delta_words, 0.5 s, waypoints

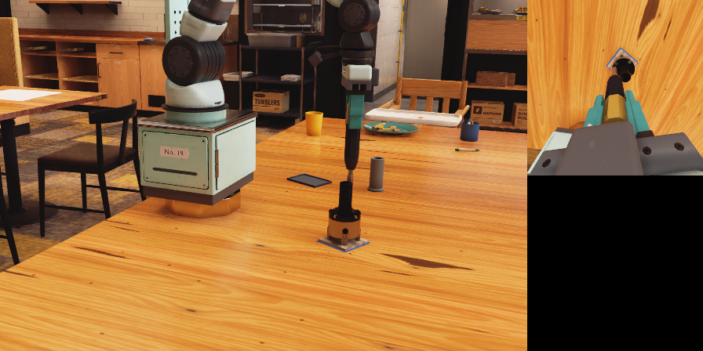R 197 230 1270, 0 100 0, 1 0 -100, 30. Camera 498, 0 27 96, 100 -1 0

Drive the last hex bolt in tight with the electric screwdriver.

R left 30 down 1 near 3 close 30
